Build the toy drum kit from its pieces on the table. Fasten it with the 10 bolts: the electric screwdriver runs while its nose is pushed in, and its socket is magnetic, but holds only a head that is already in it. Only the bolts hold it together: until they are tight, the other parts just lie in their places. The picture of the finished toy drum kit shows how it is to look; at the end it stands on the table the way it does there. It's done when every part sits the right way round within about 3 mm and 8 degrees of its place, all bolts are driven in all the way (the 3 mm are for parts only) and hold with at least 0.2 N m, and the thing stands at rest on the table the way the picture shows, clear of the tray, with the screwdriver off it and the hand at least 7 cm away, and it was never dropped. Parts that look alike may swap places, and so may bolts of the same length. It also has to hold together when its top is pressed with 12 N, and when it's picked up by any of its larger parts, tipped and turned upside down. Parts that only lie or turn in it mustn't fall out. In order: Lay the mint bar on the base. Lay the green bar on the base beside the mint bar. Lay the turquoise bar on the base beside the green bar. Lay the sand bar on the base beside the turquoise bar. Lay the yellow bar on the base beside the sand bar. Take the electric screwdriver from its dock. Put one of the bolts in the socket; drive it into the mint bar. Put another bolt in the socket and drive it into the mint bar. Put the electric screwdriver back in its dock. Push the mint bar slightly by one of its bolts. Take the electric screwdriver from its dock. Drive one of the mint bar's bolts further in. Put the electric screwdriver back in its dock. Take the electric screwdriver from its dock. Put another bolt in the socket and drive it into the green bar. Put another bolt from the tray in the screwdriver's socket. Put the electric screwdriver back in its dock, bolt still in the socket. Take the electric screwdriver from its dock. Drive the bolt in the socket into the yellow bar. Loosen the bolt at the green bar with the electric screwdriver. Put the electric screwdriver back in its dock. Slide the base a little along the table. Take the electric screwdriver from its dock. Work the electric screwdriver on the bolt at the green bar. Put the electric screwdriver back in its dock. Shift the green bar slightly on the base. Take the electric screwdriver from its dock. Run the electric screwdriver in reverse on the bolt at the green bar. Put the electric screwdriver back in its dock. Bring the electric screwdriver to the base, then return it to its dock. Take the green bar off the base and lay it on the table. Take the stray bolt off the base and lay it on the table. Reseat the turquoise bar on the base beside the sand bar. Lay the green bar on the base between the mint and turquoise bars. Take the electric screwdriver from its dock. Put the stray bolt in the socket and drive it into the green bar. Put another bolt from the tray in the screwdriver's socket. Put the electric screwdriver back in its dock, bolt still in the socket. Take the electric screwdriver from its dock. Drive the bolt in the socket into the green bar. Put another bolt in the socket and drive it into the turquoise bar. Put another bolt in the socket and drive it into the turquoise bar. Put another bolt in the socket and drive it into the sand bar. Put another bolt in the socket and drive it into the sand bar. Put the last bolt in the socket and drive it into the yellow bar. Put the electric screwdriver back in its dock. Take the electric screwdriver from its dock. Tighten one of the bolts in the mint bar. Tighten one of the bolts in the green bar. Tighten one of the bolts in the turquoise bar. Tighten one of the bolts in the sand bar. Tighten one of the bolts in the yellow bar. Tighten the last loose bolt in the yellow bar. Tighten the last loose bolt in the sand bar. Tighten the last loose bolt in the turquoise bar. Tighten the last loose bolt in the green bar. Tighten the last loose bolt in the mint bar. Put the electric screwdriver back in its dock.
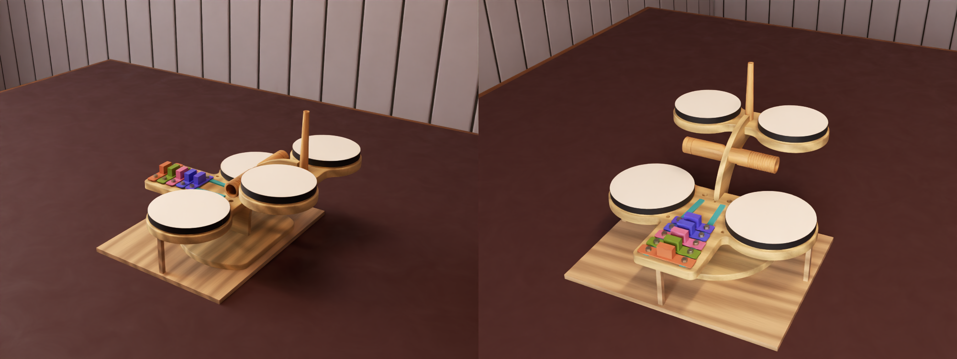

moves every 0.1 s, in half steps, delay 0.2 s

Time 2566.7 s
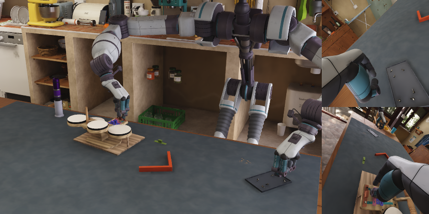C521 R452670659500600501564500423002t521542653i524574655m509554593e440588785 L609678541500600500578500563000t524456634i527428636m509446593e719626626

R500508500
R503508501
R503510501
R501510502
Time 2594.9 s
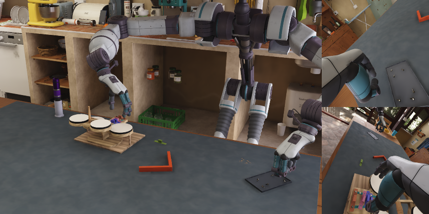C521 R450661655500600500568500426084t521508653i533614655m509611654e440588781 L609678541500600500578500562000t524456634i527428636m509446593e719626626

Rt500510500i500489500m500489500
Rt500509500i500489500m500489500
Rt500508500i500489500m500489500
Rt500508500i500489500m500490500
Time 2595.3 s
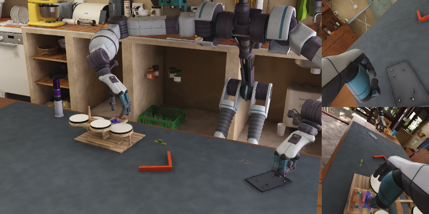C521 R450661655500600500568500426057t521521653i533600655m509596654e440588781 L609678541500600500578500562000t524456634i527428636m509446593e719626626

Rt500508500i500489500m500496500
Rt500503500i500495500m500496500
Rt500502500i500495500m500496500
Rt500499500i500499500m500501500
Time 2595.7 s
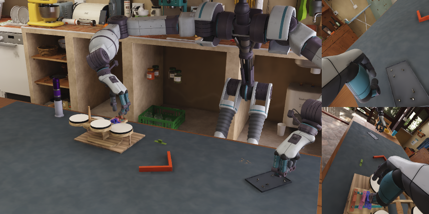C521 R450661655500600500568500426035t521531653i533586655m509586654e440588781 L609678541500600500578500562000t524456634i527428636m509446593e719626626

Rt501507498i500496499m500498499
Rt501516496i499492498m500494498
Rt502523494i499489497m500489497
Ri499491498
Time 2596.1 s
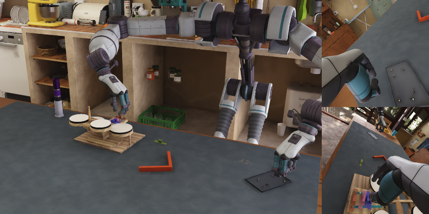C521 R450661655500600500568500426028t522534652i533582654m509584654e440588781 L609678541500600500578500563000t524456634i527428636m509446593e719626626

Rt501507498
Rt498482505i501509503m500507503
Rt498480506
hold
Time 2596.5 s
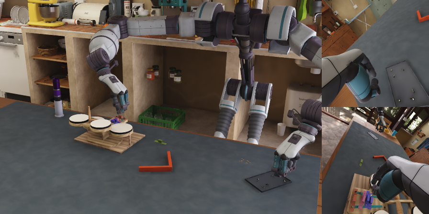C521 R450661655500600500568500426000t523553648i532573652m509574651e440588781 L609678541500600500578500562000t524456634i527428636m509446593e719626626

hold
hold
hold
hold
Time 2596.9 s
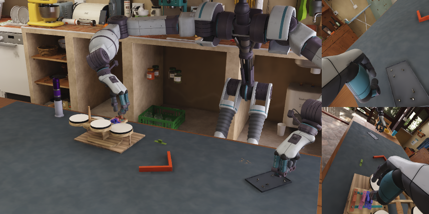C521 R450661655500600500568500426028t522534653i533582655m509582654e440588781 L609678541500600500578500562000t524456634i527428636m509446593e719626626

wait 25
R502500503501498502500
R506500506503492505500
R511502510506484510500
R517506516511476514500
R520512521514472519500
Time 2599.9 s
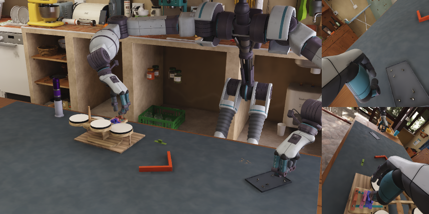C521 R451662657496600502572504430028t522534653i533582655m509582654e440588780 L609678541500600500578500563000t524456634i527428636m509446593e719626626

R521516522515470521500
R516520518515474517500e496496474
R510520513511482510500
R504520507506490506500
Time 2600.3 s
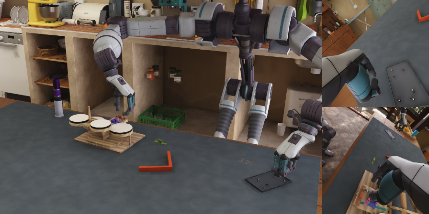C521 R454665661482598510582521447028t522534653i533582655m509582654e439588776 L609678541500600500578500563000t524456634i527428636m509446593e719626626

R501520502
R500518500
R501510497
R502506499
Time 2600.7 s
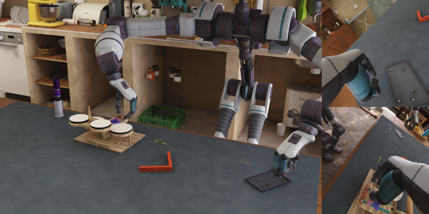C521 R455669662479597512584524452028t522534653i533582655m509582654e439588774 L609678541500600500578500562000t524456634i527428636m509446593e719626626

R500502500
hold
hold
hold
hold
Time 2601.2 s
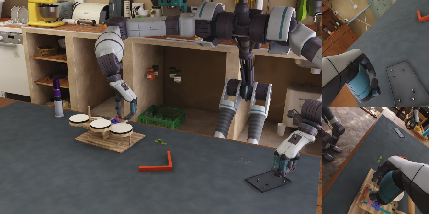C521 R455670662479597512584524451028t522534653i533582655m509582654e439589774 L609678541500600500578500562000t524456634i527428636m509446593e719626626

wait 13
R500502500
R500504500
R500508500
R500512500
R500512500
R500512500
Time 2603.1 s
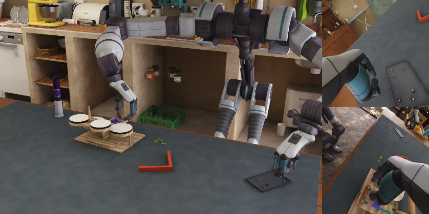C521 R455671662479597512584524452028t522534653i533582655m509582654e439589774 L609678541500600500578500562000t524456634i527428636m509446593e719626626

R500512500
R500512500
R500510500
R500510500
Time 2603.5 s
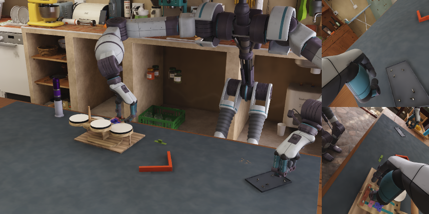C521 R455673662479597512584524451028t522534653i533582655m509582654e439590773 L609678541500600500578500562000t524456634i527428636m509446593e719626626

R500510500
R499510498
hold
R500502500
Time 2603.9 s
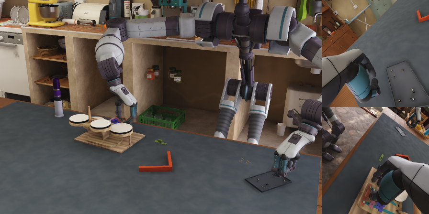C521 R455676662479597512584524451028t522534653i533582655m509582654e439590773 L609678541500600500578500563000t524456634i527428636m509446593e719626626

hold
hold
R500502500
hold
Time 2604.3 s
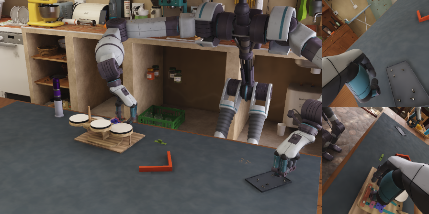C521 R455676662479597512584524452028t522533653i533582655m509582654e439590773 L609678541500600500578500563000t524456634i527428636m509446593e719626626

hold
hold
Rt500501500
hold
hold
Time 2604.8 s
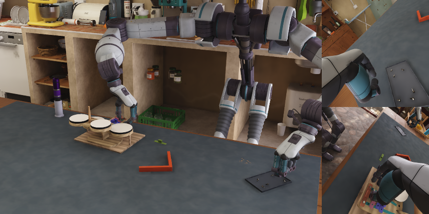C521 R455676662479597512584524452028t521533653i533582655m509582654e439590773 L609678541500600500578500562000t524456634i527428636m509446593e719626626

hold
hold
hold
hold
hold
hold
Rt500499500
hold
hold
hold
hold
Rt500501500
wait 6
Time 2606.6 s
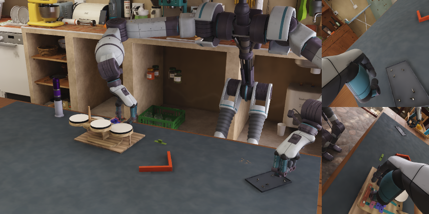C521 R455676662479597512584524452028t521534653i533582655m509582654e439590773 L609678541500600500578500562000t524456634i527428636m509446593e719626626

hold
hold
hold
hold
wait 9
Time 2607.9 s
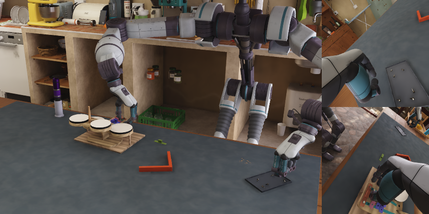C521 R455676662479597512584524452028t521534653i533582655m509582654e439590773 L609678541500600500578500563000t524456634i527428636m509446593e719626626

hold
hold
hold
hold
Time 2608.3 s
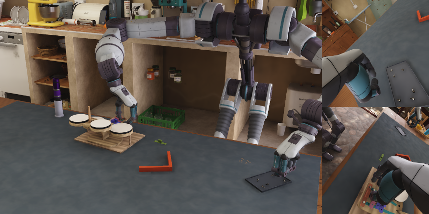C521 R455676662479597512584524452028t521534653i533582655m509582654e439590773 L609678541500600500578500562000t524456634i527428636m509446593e719626626

hold
hold
hold
Rt500501500i500498500m500499500
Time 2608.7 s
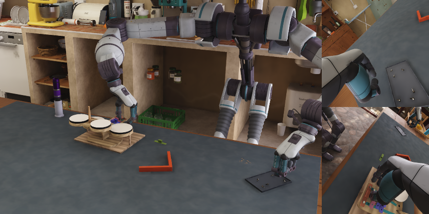C521 R455676662479597512584524452028t521534653i533582655m509582654e439590773 L609678541500600500578500562000t524456634i527428636m509446593e719626626

Ri500499500m501500500
R498500501t501508498i500496499m500497499
R498498501t501517496i499492498m499493498
Rt502522494i499489497m499490497
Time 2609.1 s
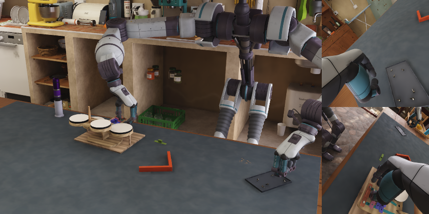C521 R455676662479597512584524452026t521535653i533581655m509581654e439590773 L609678541500600500578500562000t524456634i527428636m509446593e719626626

Rt501516496i499493498
Rt500506498i500497499m500497499
Rt499484504i501507502m501505502
R499496498
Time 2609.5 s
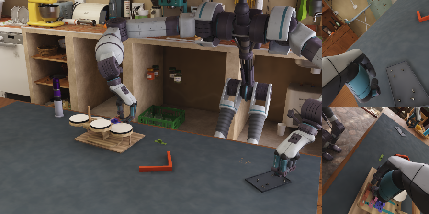C521 R455675662479597512584524451000t523552649i532571652m508574652e439590773 L609678541500600500578500563000t524456634i527428636m509446593e719626626

Rt498481506m500504502
Rt499492502
R500500500
hold
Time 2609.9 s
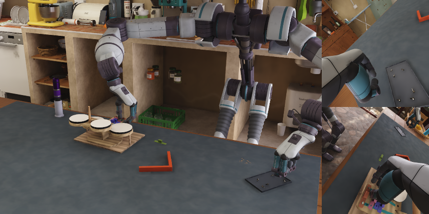C521 R455675662479597512584524451024t521535654i533579654m509579654e439590773 L609678541500600500578500562000t524456634i527428636m509446593e719626626

Rt500500501
Rt500501500
Rt500502500
R500504500t500503499
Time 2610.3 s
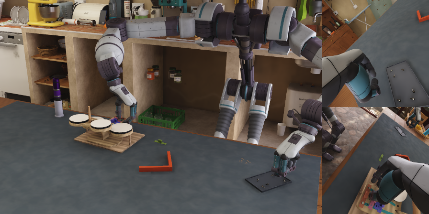C521 R455675662479597512584524451025t521534654i533579654m509579654e439590773 L609678541500600500578500562000t524456634i527428636m509446593e719626626

R501508502
hold
hold
Rt501502500
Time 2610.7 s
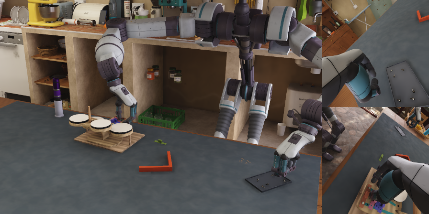C521 R455675662479597512584524451023t521536654i533579654m509579654e439590773 L609678541500600500578500563000t524456634i527428636m509446593e719626626

hold
hold
Rt501503499
hold
Rt501501500
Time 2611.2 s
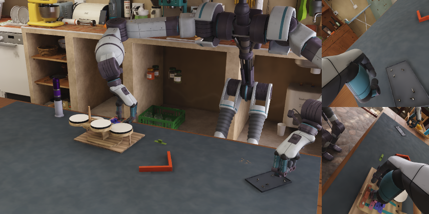C521 R455675662479597512584524452021t521537653i533579654m509579654e439590773 L609678541500600500578500563000t524456634i527428636m509446593e719626626

Rt500499500
hold
Rt500499500
hold
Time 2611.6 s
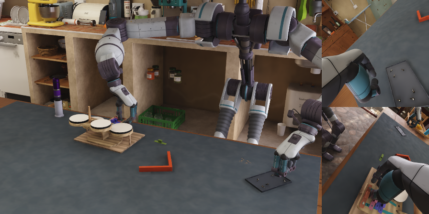C521 R455675662479597512584524452021t521538653i533579654m509579654e439590773 L609678541500600500578500563000t524456634i527428636m509446593e719626626

hold
hold
R500502500
hold
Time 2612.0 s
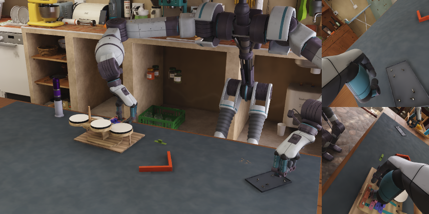C521 R455676662479597512584524452021t521537653i533579654m509579654e439591773 L609678541500600500578500563000t524456634i527428636m509446593e719626626

hold
hold
Rt500502500i500498500m500498500
Rt501504499i500499500m500498499
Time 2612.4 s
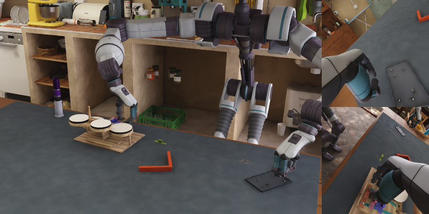C521 R455676662479597512584524452021t521537653i533579654m509579654e439591773 L609678541500600500578500563000t524456634i527428636m509446593e719626626

Rt501510498i499496499m500495498
Rt502516495i499494498m500493497
Rt501513496
Rt500507498m500497499
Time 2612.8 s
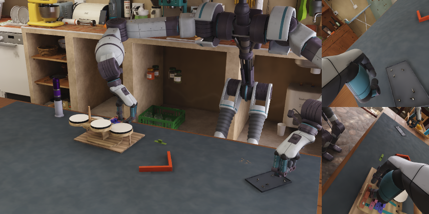C521 R455675662479597512584524451008t522546651i533575653m509573652e439590773 L609678541500600500578500562000t524456634i527428636m509446593e719626626

Rt500500501i500502501m500501501
hold
Rt500498501
Rt500497501i501500501m500502501
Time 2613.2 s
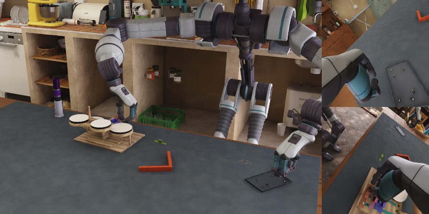C521 R455675662479597512584524451006t522547651i533574653m509573653e439590773 L609678541500600500578500563000t524456634i527428636m509446593e719626626

Rt499492502i501502501m500504502
Rt499492502
R500500500
Ri500501500
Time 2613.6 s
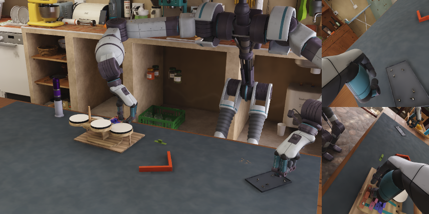C521 R455675662479597512584524451014t521541653i534576654m509577655e439590773 L609678541500600500578500563000t524456634i527428636m509446593e719626626

Rt500499500
hold
hold
hold
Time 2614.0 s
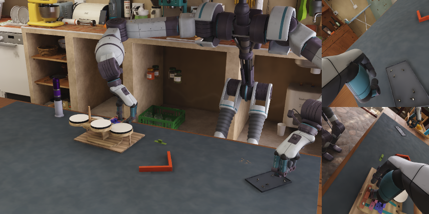C521 R455675662479597512584524452018t521538653i534577654m509577655e439590773 L609678541500600500578500562000t524456634i527428636m509446593e719626626

hold
R498502501
hold
hold
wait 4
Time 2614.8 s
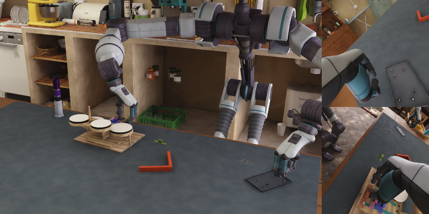C521 R455675662479597512584524451018t521538653i534577654m509577655e439590773 L609678541500600500578500563000t524456634i527428636m509446593e719626626

Rt500501500
hold
hold
hold
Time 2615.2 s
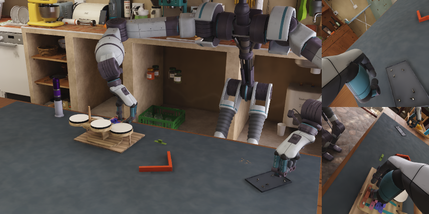C521 R455675662479597512584524451018t521539653i534577654m509577655e439590773 L609678541500600500578500563000t524456634i527428636m509446593e719626626

hold
hold
hold
hold
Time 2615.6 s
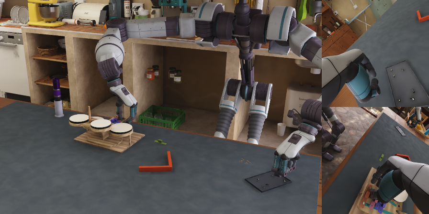C521 R455675662479597512584524451017t521539653i534577654m509577655e439590773 L609678541500600500578500562000t524456634i527428636m509446593e719626626

hold
hold
hold
hold
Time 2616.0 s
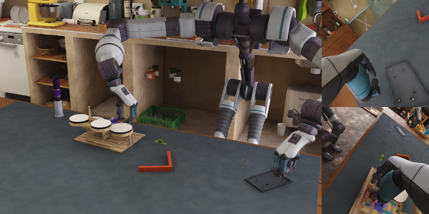C521 R455675662479597512584524452017t521539653i534577654m509577655e439590773 L609678541500600500578500562000t524456634i527428636m509446593e719626626

hold
Rm500499499
Rt501503499i500499500m500497499
Rt501508498i500496499m500496498
Rt501513496i499494498m500494498
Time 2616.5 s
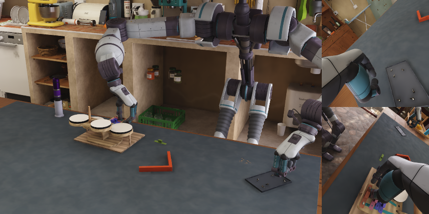C521 R455675662479597512584524452016t521539653i534577654m509576654e439590773 L609678541500600500578500562000t524456634i527428636m509446593e719626626

Rt501510498i499496499m500496499
Rt500501500i500501500m500499500
Ri500501500
Rt501500500
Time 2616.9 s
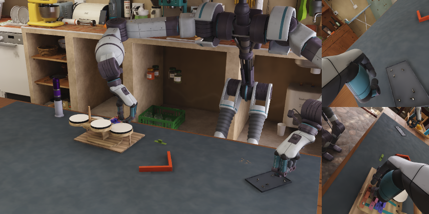C521 R455675662479597512584524452006t522546651i533573653m509573653e439590773 L609678541500600500578500563000t524456634i527428636m509446593e719626626

Rt500500501
hold
hold
Ri500499501m500499500
Rt500498500i500500501m500501500
Rm500500501
hold
Rt500497501
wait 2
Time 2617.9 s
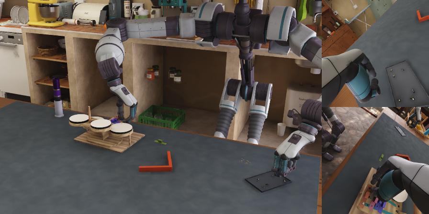C521 R455675662479597512584524451009t522544653i533573654m509573654e439590773 L609678541500600500578500562000t524456634i527428636m509446593e719626626

hold
Rt500498501
hold
Rt500498500i501501500m500502500
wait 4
Rt500499501
Rm500499500
Rt500501500
hold
Rt500499500
Rt500501500i500499500m500498500
hold
Rt500500501
hold
R497504499
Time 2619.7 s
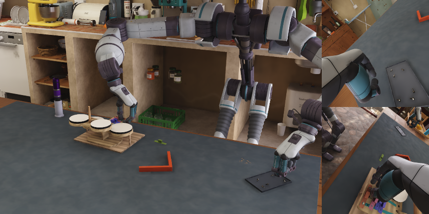C521 R455675662479597512584524452010t521543653i534574654m509574655e439590773 L609678541500600500578500563000t524456634i527428636m509446593e719626626

hold
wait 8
Rt500499500i500501501m500502500
Ri500501500
hold
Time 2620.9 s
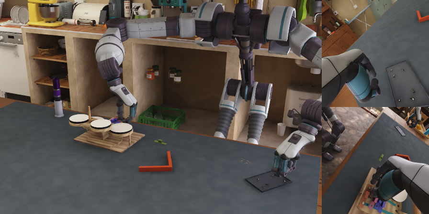C521 R455675662479597512584524451010t522543654i534574654m509573654e439590773 L609678541500600500578500562000t524456634i527428636m509446593e719626626

hold
hold
hold
hold
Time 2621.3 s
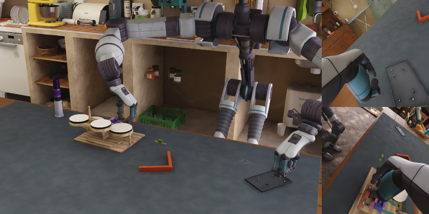C521 R455675662479597512584524451013t521542654i534574654m509575655e439590773 L609678541500600500578500562000t524456634i527428636m509446593e719626626

hold
hold
hold
hold
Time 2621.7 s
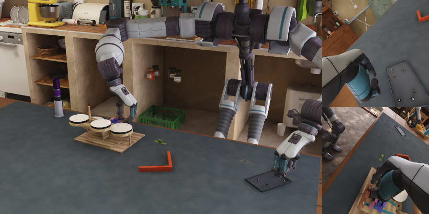C521 R455675662479597512584524452013t522541654i534575654m509575655e439590773 L609678541500600500578500562000t524456634i527428636m509446593e719626626

hold
hold
hold
hold
